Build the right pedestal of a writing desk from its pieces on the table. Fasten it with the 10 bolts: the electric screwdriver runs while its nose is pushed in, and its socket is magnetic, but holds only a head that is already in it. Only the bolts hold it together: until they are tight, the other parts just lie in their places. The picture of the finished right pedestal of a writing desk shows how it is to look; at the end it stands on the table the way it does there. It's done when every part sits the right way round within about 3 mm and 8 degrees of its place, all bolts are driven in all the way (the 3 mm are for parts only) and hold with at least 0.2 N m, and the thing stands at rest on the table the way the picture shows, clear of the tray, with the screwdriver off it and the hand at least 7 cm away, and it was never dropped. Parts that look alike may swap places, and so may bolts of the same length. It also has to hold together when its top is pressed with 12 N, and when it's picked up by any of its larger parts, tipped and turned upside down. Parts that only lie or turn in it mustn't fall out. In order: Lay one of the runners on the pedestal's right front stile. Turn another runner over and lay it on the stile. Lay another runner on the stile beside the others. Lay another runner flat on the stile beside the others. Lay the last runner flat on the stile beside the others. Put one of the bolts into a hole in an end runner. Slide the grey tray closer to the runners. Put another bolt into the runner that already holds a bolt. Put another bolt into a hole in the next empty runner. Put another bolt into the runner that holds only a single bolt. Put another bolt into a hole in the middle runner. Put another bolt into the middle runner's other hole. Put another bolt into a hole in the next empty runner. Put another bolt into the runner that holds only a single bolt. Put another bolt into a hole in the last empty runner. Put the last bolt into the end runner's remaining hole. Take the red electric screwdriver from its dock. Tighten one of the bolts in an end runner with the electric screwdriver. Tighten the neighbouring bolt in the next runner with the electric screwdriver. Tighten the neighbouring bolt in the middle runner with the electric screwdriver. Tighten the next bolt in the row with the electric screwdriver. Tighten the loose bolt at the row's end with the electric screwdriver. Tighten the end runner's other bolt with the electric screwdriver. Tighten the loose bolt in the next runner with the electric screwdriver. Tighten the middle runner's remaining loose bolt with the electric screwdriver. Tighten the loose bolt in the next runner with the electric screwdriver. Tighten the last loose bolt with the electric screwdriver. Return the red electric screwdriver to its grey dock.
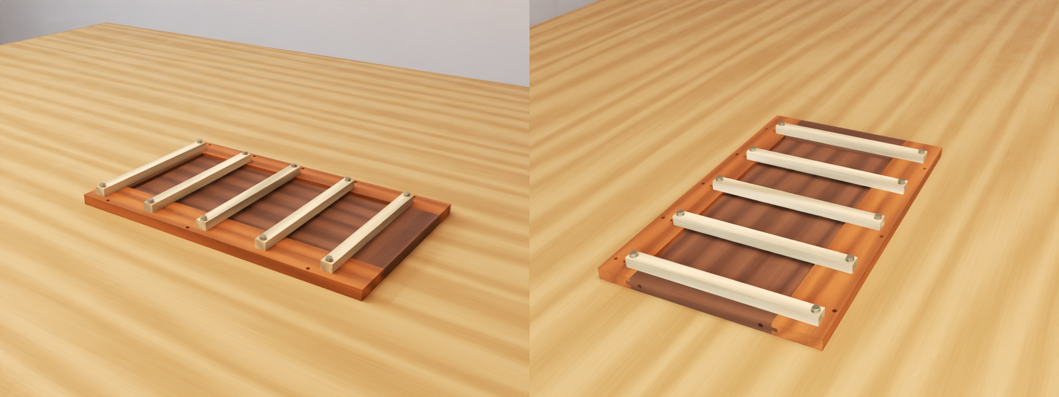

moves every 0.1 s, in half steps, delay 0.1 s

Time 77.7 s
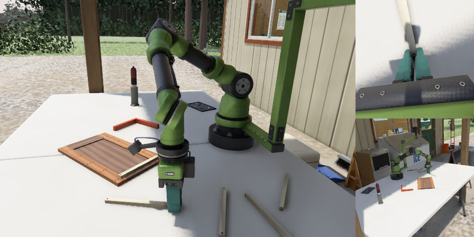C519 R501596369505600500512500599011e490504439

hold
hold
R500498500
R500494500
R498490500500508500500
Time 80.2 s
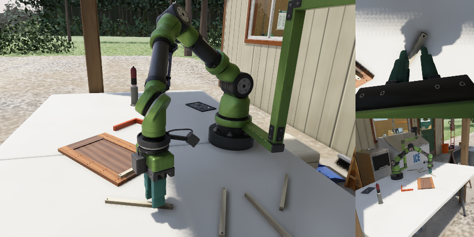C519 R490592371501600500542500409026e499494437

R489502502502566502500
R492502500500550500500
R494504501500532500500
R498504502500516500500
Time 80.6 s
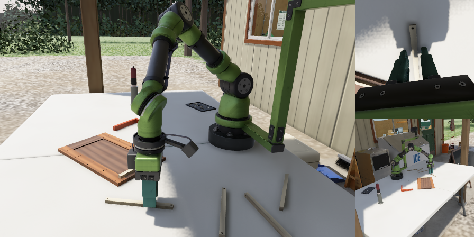C519 R487593371500600501495501400026e500493435

R500502500
hold
hold
hold
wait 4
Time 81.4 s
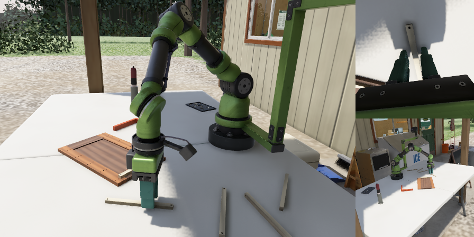C519 R487593371500600501488501401026e500494435

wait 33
R500500500500500500492
R498502500
R498502500500502500500
R498506500
R500510500
R500512500
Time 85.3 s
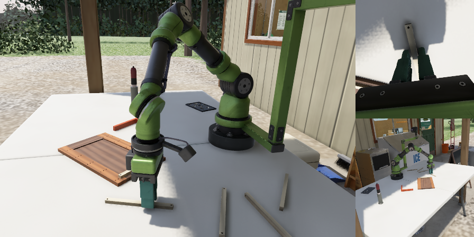C519 R487594371500600501487501401018e500494435

R500512500
R500510500
R500510500
R500500500
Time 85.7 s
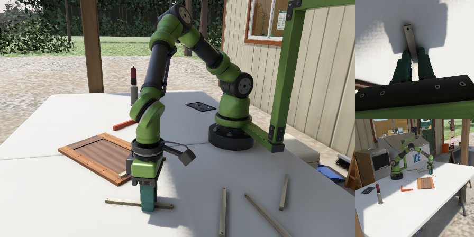C519 R487596371500600500487500401017e500495434

hold
hold
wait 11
R500498500
R500496500500500500482
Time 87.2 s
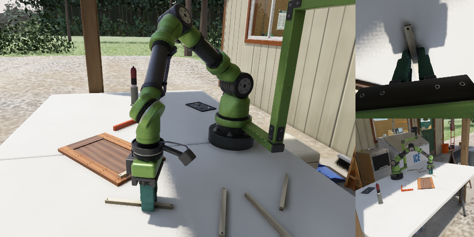C519 R487596371500600501487501401018e500495434

hold
hold
hold
hold
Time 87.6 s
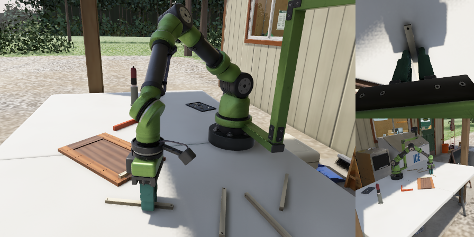C519 R487596371500600501487501401018e500495434

hold
hold
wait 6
Re533480478
hold
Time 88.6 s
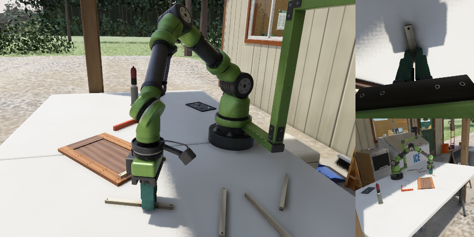C519 R487596371500600501487501401010e500495434

hold
hold
hold
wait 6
R500496500
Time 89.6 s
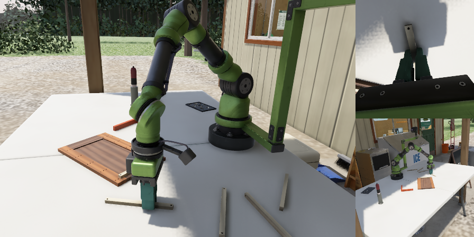C519 R487596371500600501487501401010e504492431

R500490500
R497480504500498500500
R494474511500494500500
R488472528500486500500
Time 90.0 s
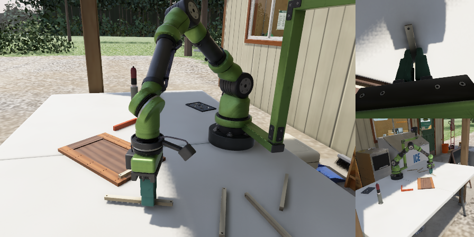C519 R486593372500600500488500401010e505491432

R479476547500476500500
R468484569500464500500
R462492588500454500500
R461500596500450500500
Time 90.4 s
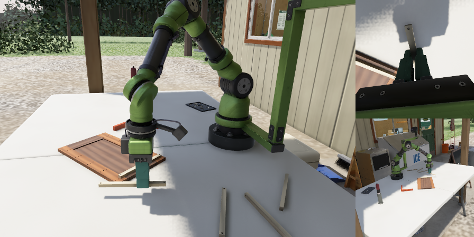C519 R481588383500600500510500400010e505486440

R463502597500450500500
R464502597502446500500e492490570
R468502600502444500500
R472504600500446498500
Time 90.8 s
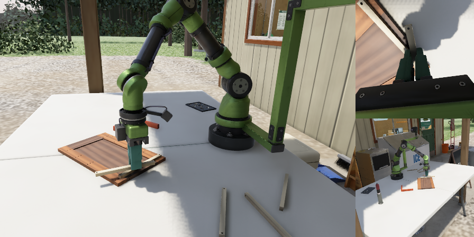C519 R473589404500600500547500412010e504483455

R477504597500448500500
R484506578502456500500
R489510557502468500500
R493512533500482500500
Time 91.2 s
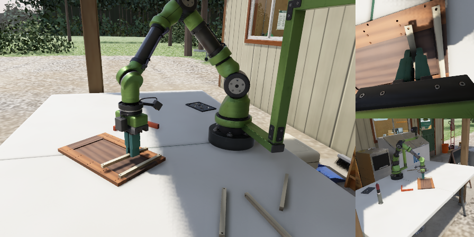C519 R469590423500600500574500433010e505481469

R497510516500492500500
hold
hold
hold
hold
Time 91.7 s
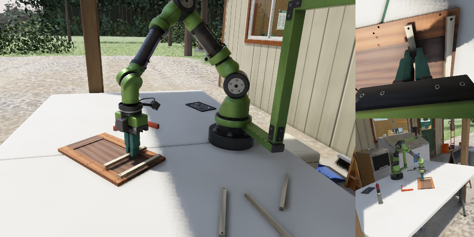C519 R468591426500600500578500438010e504482471

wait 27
R500504500
R502506500
R502508500
R502508500
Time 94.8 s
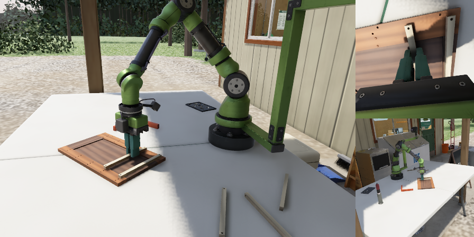C519 R468592426500600500578500437010e504482471

R500508500
R500508500
R500510500
R500500500
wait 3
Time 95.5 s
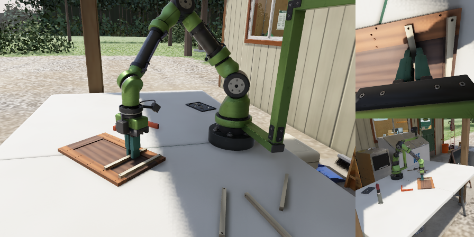C519 R468593426500600500578500437010e503482471

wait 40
R500500500500500500514
R500500500500500500510
hold
hold
hold
hold
hold
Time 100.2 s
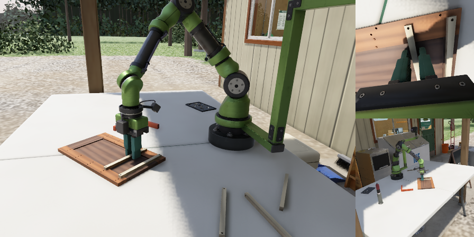C519 R468593426500600500578500437020e503482471

R500496500
R500490500
R502480500
R505472495500504500540
R516472483500516500540
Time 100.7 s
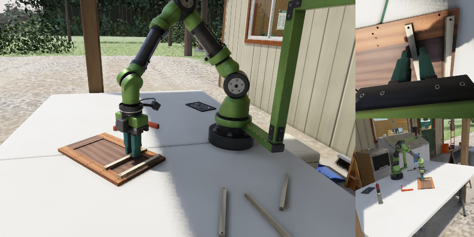C519 R468591426500600500578500437020e505481471

R525476468500528500540
R541484449500542500540
R552490433500556500540
R559494426500564500532
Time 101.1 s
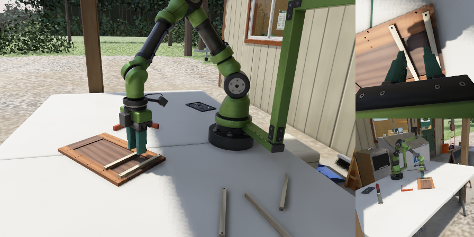C519 R474586419500600500564500423042e509478467

R562498425500568500500
R566500425500568500500
R570500424498568500500
R572498427498570500500e518500453
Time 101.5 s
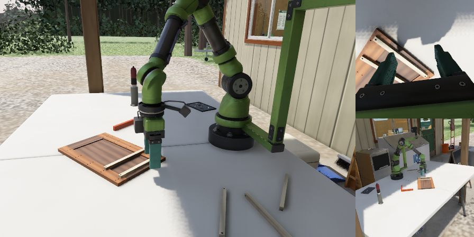C519 R487585403499600501521501402074e514476455

R571498428500570500500
R573498431500570500500
R578500434498568500500
R582500437498566500500
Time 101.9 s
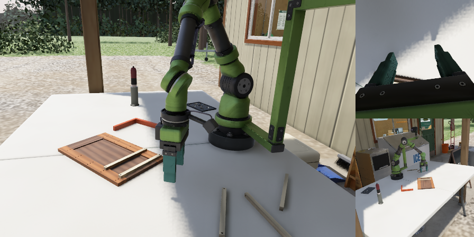C519 R503585388499600501470501405074e519476444

R583500439500566500500
R585500441500566500500
R584502445498562500500
R577500452498556500500
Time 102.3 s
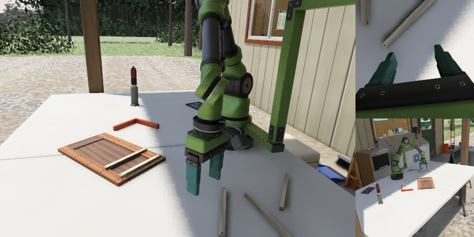C519 R520585375499600501428500430074e526477433

R565498460498548500500
R547498470500534500500
R528500481500520498500
R514500493500510500500
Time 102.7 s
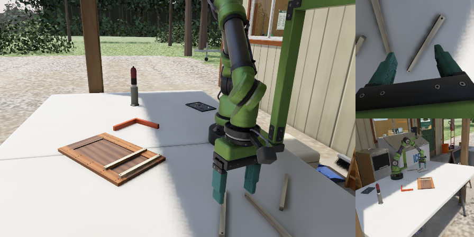C519 R534585366499600501409500459074e532478426

hold
hold
R498500500
hold
